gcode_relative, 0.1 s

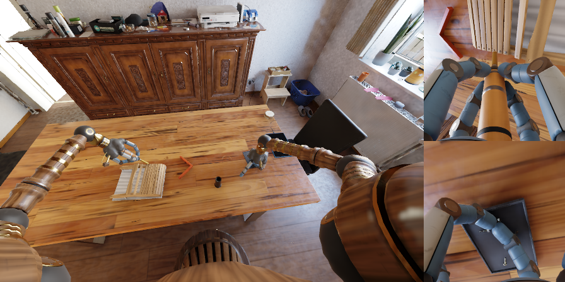R 605 -403 3, 0 -1 -100, 85 53 0, 0, tips 0 -10 162, 146 0 158, 0 10 162, -143 0 161. L 670 399 189, 1 -47 -88, -64 68 -36, 23, tips 0 21 178, 21 0 178, 0 -22 178, -23 0 178. Base. Camera 112 -9 991, 61 -9 -79, -14 -99 0

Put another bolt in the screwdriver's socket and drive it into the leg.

T1 M100 (middle) 0.0 1.2 0.0
T2 G91 G1 X-9.3 Y-14.3 Z11.4 A0.5 B0.0 C1.3 S8.5
